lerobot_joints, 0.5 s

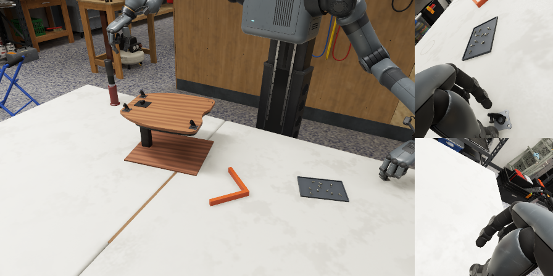R joints 29 124 -63 124 59 -22 65, 470 -505 1054, 0 -1 -100, 96 -26 0, 12, tips 17 26 123, 25 67 125, 6 44 75, -13 40 67. L joints -34 26 38 95 77 -71 -74, 213 566 787, 0 0 -100, -91 42 0, 14, tips 17 -25 124, 25 -67 125, 6 -44 75, -13 -40 66. Torso joints 744. Base. Camera 1202 561 1406, -66 -53 -54, -63 77 2
{"right_j1.pos": 28.9, "right_j2.pos": 123.9, "right_j3.pos": -62.8, "right_j4.pos": 124.2, "right_j5.pos": 58.8, "right_j6.pos": -21.8, "right_j7.pos": 64.7, "right_grip.pos": 13, "right_thumb_x.pos": 16.8, "right_thumb_y.pos": 26.2, "right_thumb_z.pos": 122.9, "right_index_x.pos": 25.3, "right_index_y.pos": 66.7, "right_index_z.pos": 124.6, "right_middle_x.pos": 5.6, "right_middle_y.pos": 43.7, "right_middle_z.pos": 74.7, "right_ring_x.pos": -13.1, "right_ring_y.pos": 40.0, "right_ring_z.pos": 66.7, "left_j1.pos": -34.4, "left_j2.pos": 26.2, "left_j3.pos": 37.9, "left_j4.pos": 95.4, "left_j5.pos": 76.7, "left_j6.pos": -71.1, "left_j7.pos": -73.6, "left_grip.pos": 14, "left_thumb_x.pos": 16.6, "left_thumb_y.pos": -25.4, "left_thumb_z.pos": 123.6, "left_index_x.pos": 25.4, "left_index_y.pos": -67.3, "left_index_z.pos": 124.8, "left_middle_x.pos": 5.6, "left_middle_y.pos": -43.8, "left_middle_z.pos": 74.7, "left_ring_x.pos": -13.1, "left_ring_y.pos": -40.1, "left_ring_z.pos": 66.3, "t1.pos": 743.8, "forward.pos": 0.0, "left.pos": 0.0, "turn_left.pos": 0.0}

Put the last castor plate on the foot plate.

{"right_j1.pos": 28.9, "right_j2.pos": 123.9, "right_j3.pos": -62.8, "right_j4.pos": 124.2, "right_j5.pos": 58.8, "right_j6.pos": -21.8, "right_j7.pos": 64.7, "right_grip.pos": 13, "right_thumb_x.pos": 16.8, "right_thumb_y.pos": 26.2, "right_thumb_z.pos": 123.0, "right_index_x.pos": 25.5, "right_index_y.pos": 66.3, "right_index_z.pos": 124.6, "right_middle_x.pos": 5.6, "right_middle_y.pos": 43.9, "right_middle_z.pos": 74.4, "right_ring_x.pos": -13.1, "right_ring_y.pos": 40.0, "right_ring_z.pos": 66.8, "left_j1.pos": -34.4, "left_j2.pos": 26.0, "left_j3.pos": 37.8, "left_j4.pos": 95.2, "left_j5.pos": 76.7, "left_j6.pos": -70.9, "left_j7.pos": -73.8, "left_grip.pos": 7, "left_thumb_x.pos": 16.6, "left_thumb_y.pos": -30.4, "left_thumb_z.pos": 123.5, "left_index_x.pos": 24.4, "left_index_y.pos": -63.3, "left_index_z.pos": 124.8, "left_middle_x.pos": 5.6, "left_middle_y.pos": -43.8, "left_middle_z.pos": 74.4, "left_ring_x.pos": -13.3, "left_ring_y.pos": -40.1, "left_ring_z.pos": 66.4, "t1.pos": 743.8, "forward.pos": -0.1, "left.pos": 0.0, "turn_left.pos": 0.0}
